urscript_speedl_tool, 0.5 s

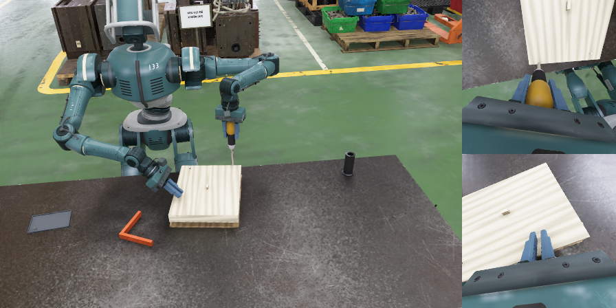R -237 953 1198, 69 70 -15, -21 0 -98, 10. L -34 829 1400, -1 100 -2, -94 0 35, 36. Base. Camera 1035, -2 55 84, 100 4 0

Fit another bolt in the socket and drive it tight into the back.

speedl(in_tool([0.000, 0.000, 0.000, 0.00, 0.00, 0.00]), a=5) # right
rq_move(232) # right
speedl(in_tool([-0.001, 0.000, 0.013, 0.00, 0.00, 0.00]), a=5) # left
rq_move(255) # left
set_base([0.000, 0.000, 0.000])
